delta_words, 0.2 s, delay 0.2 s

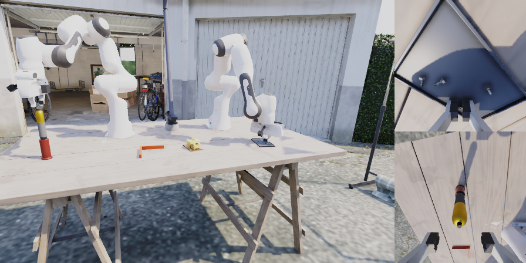R -725 176 1035, 0 100 -1, -18 1 98, 60. L 438 429 1354, 5 100 5, -79 1 61, 6. Camera 448, 1 28 96, 100 -2 0

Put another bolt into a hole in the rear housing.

R right 0 L left 5 down 2 near 1 ccw 11 close 6
